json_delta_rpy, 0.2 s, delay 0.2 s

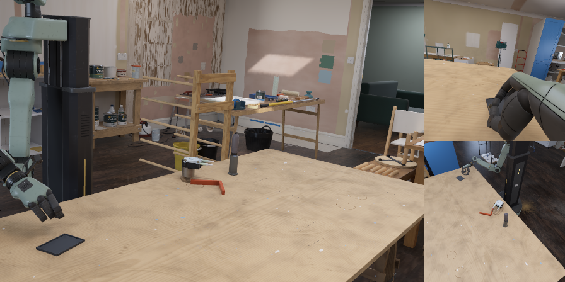R 273 562 48, -43 38 -82, 29 92 27, 0, tips 23 47 128, 25 64 131, 9 54 76, -14 52 67. Base. Camera 1006 1718 615, -76 -61 -22, -64 77 7

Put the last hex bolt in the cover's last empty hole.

{"arm": {"position": {"x": -4.2, "y": -15.1, "z": 5.0}, "rotation": {"roll": 2.8, "pitch": 2.4, "yaw": -7.1}}}
